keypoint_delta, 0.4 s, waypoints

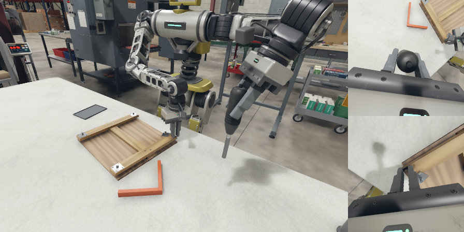R 22 437 636, 0 100 0, -89 0 -45, 12. L 143 177 367, -42 91 1, 0 -1 100, 36. Base. Camera 481, 2 48 88, 100 -4 0

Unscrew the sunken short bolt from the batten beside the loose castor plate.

R500500500496500498504500502 L500499500500500490501500511 B500500500
